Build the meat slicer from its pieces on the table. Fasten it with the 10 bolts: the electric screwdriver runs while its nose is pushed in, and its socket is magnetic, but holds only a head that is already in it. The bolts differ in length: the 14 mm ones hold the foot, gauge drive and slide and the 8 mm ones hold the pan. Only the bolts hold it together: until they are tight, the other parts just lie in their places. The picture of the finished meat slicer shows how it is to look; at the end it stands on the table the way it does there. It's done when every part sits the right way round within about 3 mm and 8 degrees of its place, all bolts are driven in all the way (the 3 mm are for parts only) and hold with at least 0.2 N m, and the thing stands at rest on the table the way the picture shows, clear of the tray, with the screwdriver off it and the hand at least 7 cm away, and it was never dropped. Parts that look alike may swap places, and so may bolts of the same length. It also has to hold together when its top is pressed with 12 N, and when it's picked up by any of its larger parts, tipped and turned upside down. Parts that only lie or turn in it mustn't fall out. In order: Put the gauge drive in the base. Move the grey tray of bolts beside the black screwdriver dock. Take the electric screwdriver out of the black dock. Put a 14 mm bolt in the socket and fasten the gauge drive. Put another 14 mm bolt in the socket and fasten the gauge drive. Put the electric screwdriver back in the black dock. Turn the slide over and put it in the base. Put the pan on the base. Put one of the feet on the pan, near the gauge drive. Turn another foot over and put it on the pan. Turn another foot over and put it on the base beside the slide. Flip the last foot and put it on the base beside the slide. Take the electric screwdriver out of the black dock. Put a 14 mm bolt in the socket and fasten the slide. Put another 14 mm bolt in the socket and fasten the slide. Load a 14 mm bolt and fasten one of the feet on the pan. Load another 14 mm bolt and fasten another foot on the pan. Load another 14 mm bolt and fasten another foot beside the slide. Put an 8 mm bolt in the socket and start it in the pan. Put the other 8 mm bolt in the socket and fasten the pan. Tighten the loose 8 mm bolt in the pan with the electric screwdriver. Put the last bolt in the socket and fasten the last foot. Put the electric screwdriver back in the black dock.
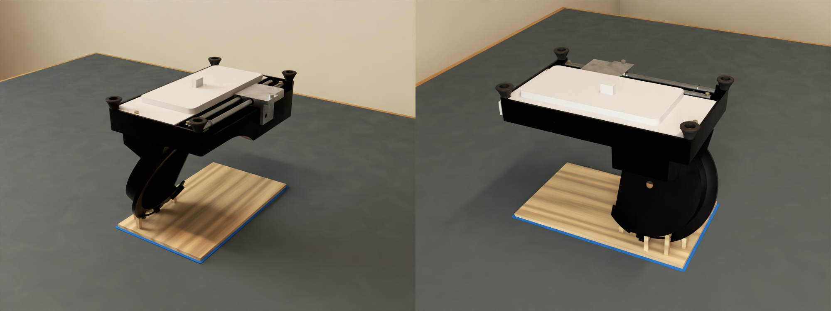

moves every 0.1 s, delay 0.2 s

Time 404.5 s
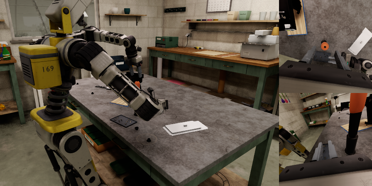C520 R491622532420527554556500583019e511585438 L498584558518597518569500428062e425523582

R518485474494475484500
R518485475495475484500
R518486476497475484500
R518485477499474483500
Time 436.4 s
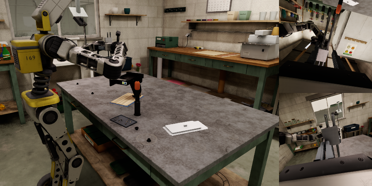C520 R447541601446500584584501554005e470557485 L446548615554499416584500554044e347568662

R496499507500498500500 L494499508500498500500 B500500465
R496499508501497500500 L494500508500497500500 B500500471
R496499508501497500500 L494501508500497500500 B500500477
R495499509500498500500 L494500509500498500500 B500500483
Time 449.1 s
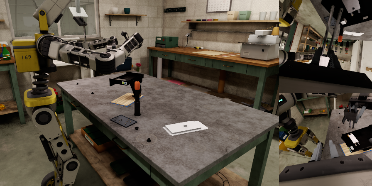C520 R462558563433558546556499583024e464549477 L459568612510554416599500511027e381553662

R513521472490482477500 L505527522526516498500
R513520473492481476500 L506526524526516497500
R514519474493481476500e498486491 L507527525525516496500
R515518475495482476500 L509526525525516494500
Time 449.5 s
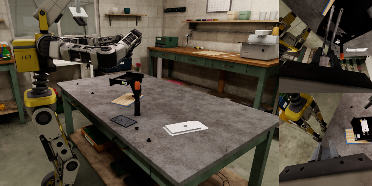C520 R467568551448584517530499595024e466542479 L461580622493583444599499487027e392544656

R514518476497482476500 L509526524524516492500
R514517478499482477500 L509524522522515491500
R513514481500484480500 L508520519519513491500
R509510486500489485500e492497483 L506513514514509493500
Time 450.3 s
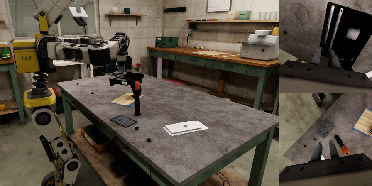C520 R477580535499600500487500599024e461538466 L467598638500600500587500451027e396542652

hold
hold
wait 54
L500503500e500497500
L499507500
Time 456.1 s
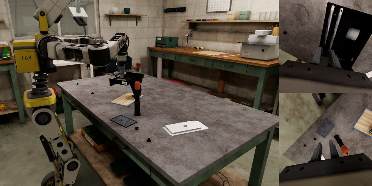C520 R477580535500600500486500599024e461538466 L467598638500600500587500451027e396542652

L499510499500500501500
L499513499500499501500
L500510500
L500505500
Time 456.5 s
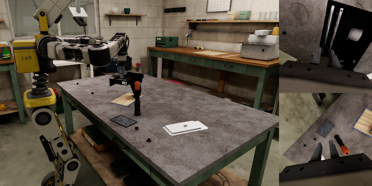C520 R477580535500600500486500599024e461538466 L466602638499600500587501451027e396542652

L500503499
L500503499
L500503500
L500503500
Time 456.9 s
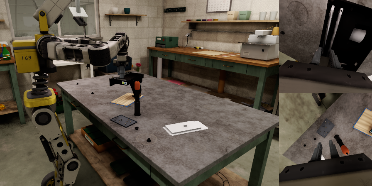C520 R477580535500600500486500599024e461538466 L466605638499600500588501452027e396544652

hold
hold
hold
hold
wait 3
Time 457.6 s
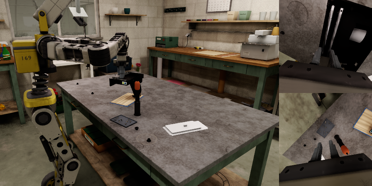C520 R477580535500600500486500599024e461538466 L467605638499600500588501452027e396544651

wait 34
L500502500500500500514
L500501500500500500508
hold
L499498500
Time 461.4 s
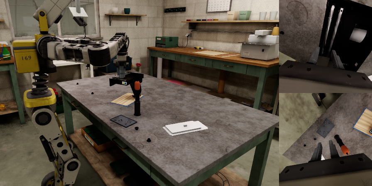C520 R477580535500600500486500599024e461538466 L467605638499600500587500451041e396544651

L499497500500500500503
L500492500
L500484500
L499473499
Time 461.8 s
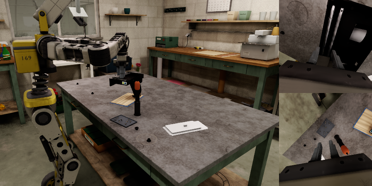C520 R477580535500600500486500599024e461538466 L466604638499600500587501452038e396544652

L499463499
L500462500
L500468500
L500480500
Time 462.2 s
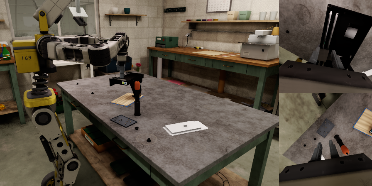C520 R477580535500600500486500599024e461538466 L466591638500600500587500451038e396539652

hold
hold
hold
hold
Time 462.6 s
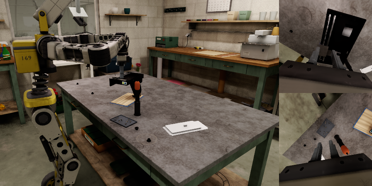C520 R477580535500600500486500599024e461538466 L466584638499600500587500451038e396535652

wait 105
R500500501 L499500502 B500500504
R500500504500499500500 L497500504500499500500 B500500510
R500500508500498500500 L494500508500498500500e494496506 B500500517
R501500511500498500500 L492500510500497500500 B500500523
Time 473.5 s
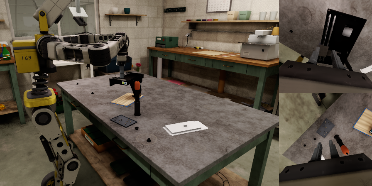C520 R477580535500600500486500599024e461538466 L466584638499600500588501452038e396535652

R500500512500497500500 L491500510500497500500 B500500529
R500501511500497500500 L490501509500497500500 B500500535
R500500511500498500500 L490500509500498500500 B500500540
R499500511500498500500 L490499509500498501500 B500500546
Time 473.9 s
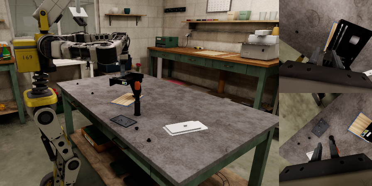C520 R477580547499600500475500597024e468538477 L456584649499600500592501462038e385534658

R498500510500497500500 L490500507500498501500 B500500551
R498500510500497500500 L490500507500497500500 B500500556
R498499510500498500500 L490500506 B500500560
R498499509500498500500 L491500505500498500500 B500500565
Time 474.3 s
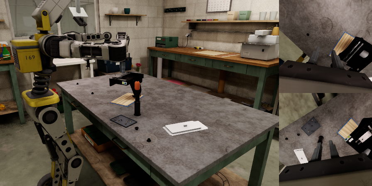C520 R475580569499600499459500591024e477538498 L436584665499600500598501478038e364534663

R498500508501498500500 L491500504500498500500 B500500569
R497500507501498500500 L491500504500498500500 B500500572
R496500506500498500500 L492500503500498500500 B500500574
R497500505 L493500502 B500500577
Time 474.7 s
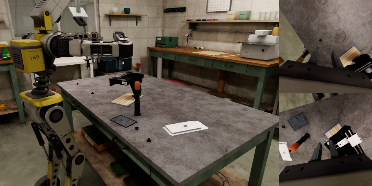C520 R466580595499600500439500579024e484538526 L406584679499600500600501501038e336535662

R497500504500499500500 L494500501500499500500 B500500580
R497500504 L494500501 B500500582
R497500503500499500500 L495500500500499500500 B500500582
R498500502 L497500500 B500500583
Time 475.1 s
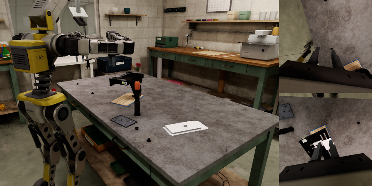C520 R450580621499600499420500561024e483539559 L369584687499600500596501527038e306535654

B500500583
R499499500 L499500499500499500500 B500500583
L499500499 B500500583
R500500500 L500500500 B500500582
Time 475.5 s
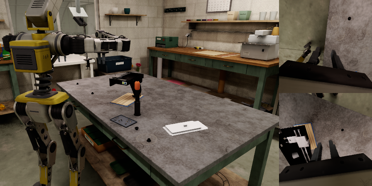C520 R426580643499600499407500538024e475539592 L331584685500600499586501551038e279535636

R501500499501500500500 L502500501 B500500579
R503500499 L503500501499501500500 B500500577
R504500499500501500500 L504499502 B500500575
R504500499 L505499502500501500500 B500500572
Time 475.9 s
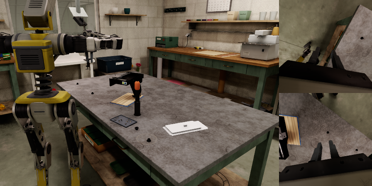C520 R399580657500600499401500513024e460539619 L297584674500600499570500572038e258535614

R505500499500501500500 L505500503 B500500568
R506500498500501500500 L506500504500502501500 B500500564
R507500498500502500500 L507500505 B500500560
R508500499500502500500 L507500506500502500500 B500500556
